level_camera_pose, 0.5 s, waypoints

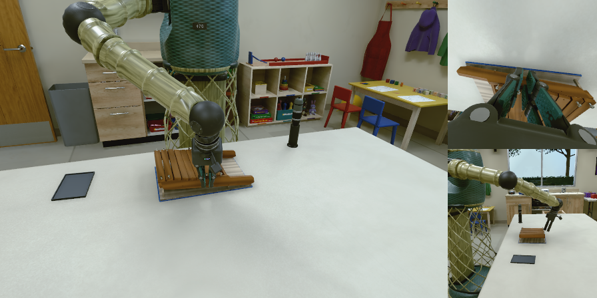R -43 443 693, -3 94 34, -100 0 -8, 10. Base. Camera 517, 1 45 89, 100 -2 0
R489611423497594534400500492010 B500500500

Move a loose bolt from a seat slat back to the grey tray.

R489611424497594534400500492010
